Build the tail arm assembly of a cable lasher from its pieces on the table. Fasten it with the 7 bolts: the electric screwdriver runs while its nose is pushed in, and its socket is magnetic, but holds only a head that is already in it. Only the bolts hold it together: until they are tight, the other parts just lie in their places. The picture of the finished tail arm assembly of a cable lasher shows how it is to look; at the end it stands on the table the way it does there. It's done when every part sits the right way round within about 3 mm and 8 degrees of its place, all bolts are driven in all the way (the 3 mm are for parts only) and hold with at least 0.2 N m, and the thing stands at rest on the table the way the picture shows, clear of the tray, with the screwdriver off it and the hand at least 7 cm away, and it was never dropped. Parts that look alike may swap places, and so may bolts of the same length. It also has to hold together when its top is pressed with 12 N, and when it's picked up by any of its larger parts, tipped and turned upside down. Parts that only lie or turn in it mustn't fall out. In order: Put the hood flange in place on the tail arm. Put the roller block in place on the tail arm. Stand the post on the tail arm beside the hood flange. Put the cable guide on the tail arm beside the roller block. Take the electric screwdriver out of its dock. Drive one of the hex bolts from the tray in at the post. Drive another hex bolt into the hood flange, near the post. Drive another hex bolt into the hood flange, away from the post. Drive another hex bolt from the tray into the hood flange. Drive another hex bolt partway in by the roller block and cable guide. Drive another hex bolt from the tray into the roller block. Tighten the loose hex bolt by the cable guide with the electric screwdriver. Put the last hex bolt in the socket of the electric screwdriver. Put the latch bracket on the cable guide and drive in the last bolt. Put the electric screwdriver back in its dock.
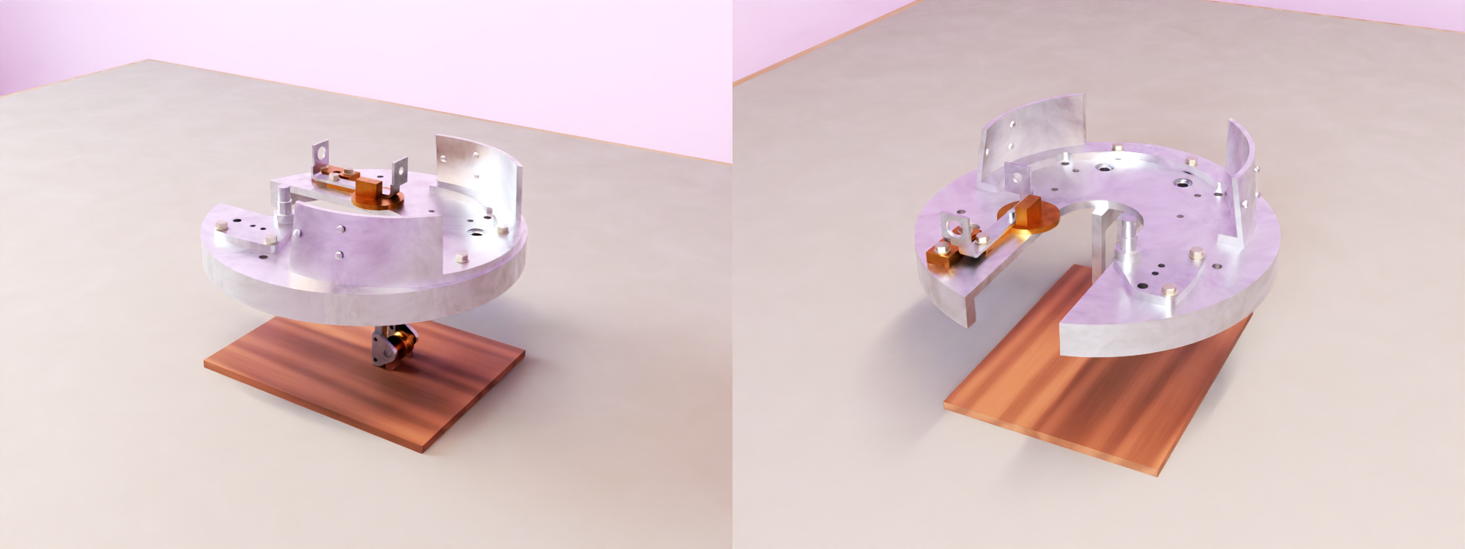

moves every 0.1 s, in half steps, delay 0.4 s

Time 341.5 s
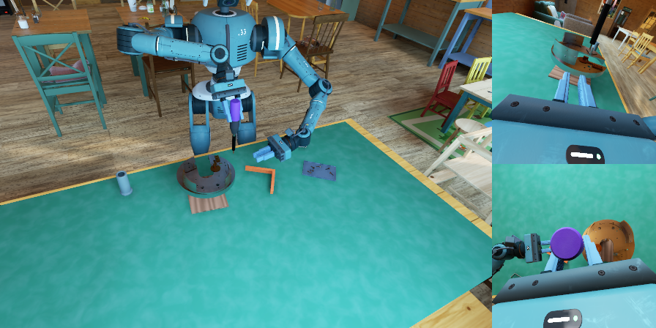C541 R497635465524583449411498455035e408584502 L524677473411520459456491590017e596647564

R397508496500526500500 L572530535558470477500
R409520496499522502500 L572530535558466477500
R431536497499516502500 L573530533554462477500
R458548498500510500500 L575530530550460475500
R480550498 L577530531549458472500
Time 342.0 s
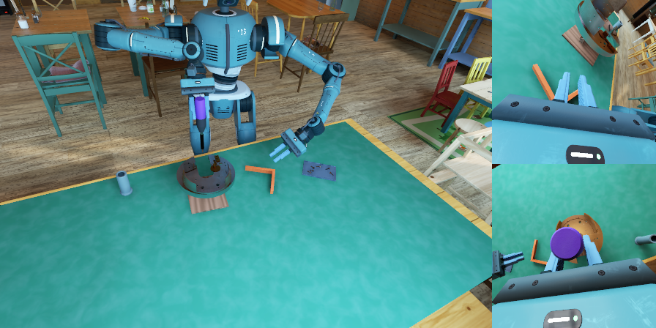C541 R467635464510583445402498479035e387585511 L542684481424553463438458567017e607628566

R492540502500502500500 L575528530546454470500e500458488
R498522504 L574526531541452470500
R501508503 L575524534538450468500
R501504503 L577526538534448466500
L573522533528450465500
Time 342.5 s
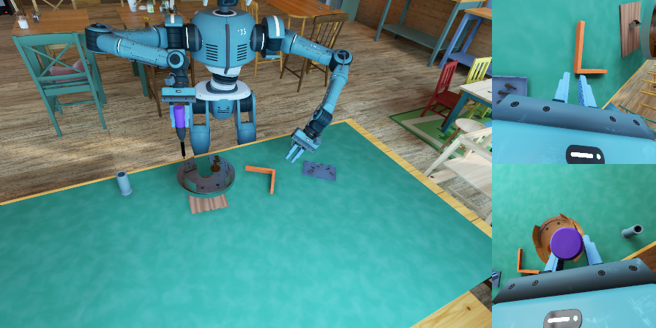C541 R451644462503583444400498491035e377591516 L561692489450583474413453518017e610615566

L569518529524454468500
L553512520516464475500
L535508515510476482500e495490488
L516504509505488491500
L505502503
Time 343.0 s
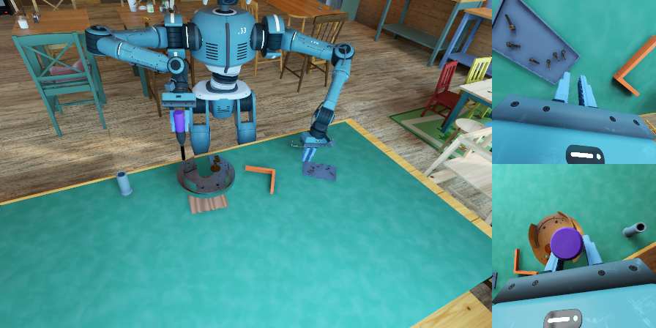C541 R451648463503583444400498492035e377591516 L581699497485598490408482465017e610608564

hold
hold
hold
hold
hold
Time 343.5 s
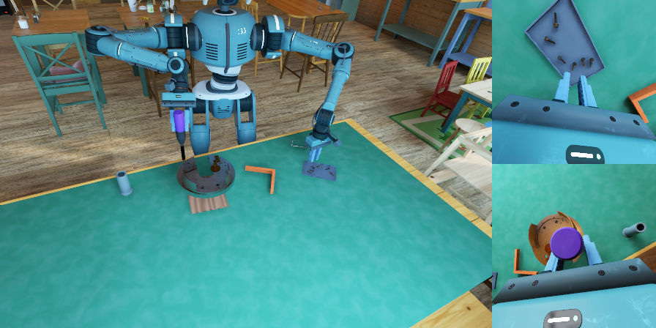C541 R451648463503583444400498492035e377591516 L589701500500600497415498447017e609607562

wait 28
R502500501
R504502502
R504506502
R501508503
R499506502
R500504500
R500504500
R502504501
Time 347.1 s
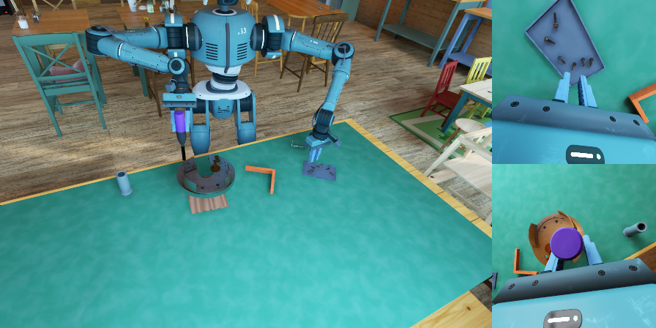C541 R452649463503583444400498492035e378592515 L589701500500600497415498447017e609607561

R499504502
R499504502
R500504500
R500504500
R500504500
